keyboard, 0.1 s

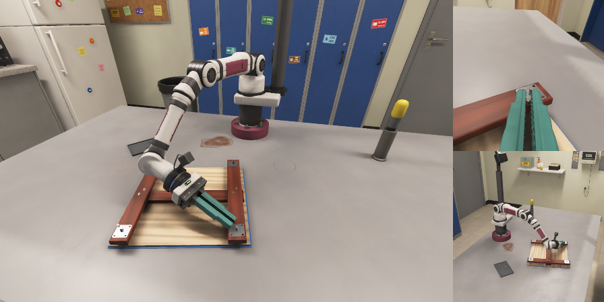R -3 387 327, 80 35 -49, -52 0 -85, 6. Camera 434, -1 52 85, 100 2 0

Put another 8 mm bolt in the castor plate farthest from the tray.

> z15
